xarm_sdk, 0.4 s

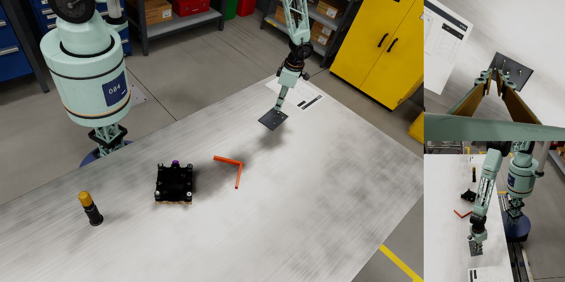R 720 521 57, 0 0 -100, 9 -100 0, 14. Base. Camera 876 -629 1011, -26 59 -76, 86 50 9
arm.set_servo_cartesian([720.4, 521.4, 57.2, 180.0, -0.1, 5.4])
arm.set_gripper_position(70)
base.move(0.0, 0.0, 0.0)

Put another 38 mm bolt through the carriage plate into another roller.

arm.set_servo_cartesian([719.7, 521.0, 49.1, 180.0, -0.2, 5.4])
arm.set_gripper_position(73)
base.move(0.0, -0.1, 0.0)
